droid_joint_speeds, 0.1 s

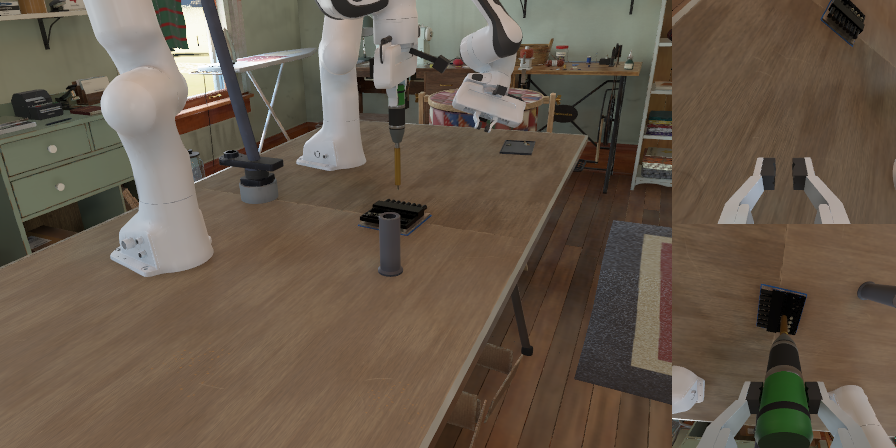R joints 30 -7 14 134 2 52 34, 414 -21 1046, 1 1 -100, 14 -99 -1, 35. L joints -33 13 8 139 46 60 -120, 475 441 884, 1 -70 -71, -87 -36 34, 14. Camera 875 -1063 1251, -47 79 -39, 87 49 -6

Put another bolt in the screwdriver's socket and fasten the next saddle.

[-0.04, 0.03, -0.03, 0.31, 0.00, -0.34, -0.07, 0.69, 0.05, 0.05, -0.19, -0.17, -0.47, -0.26, 0.64, 0.82]
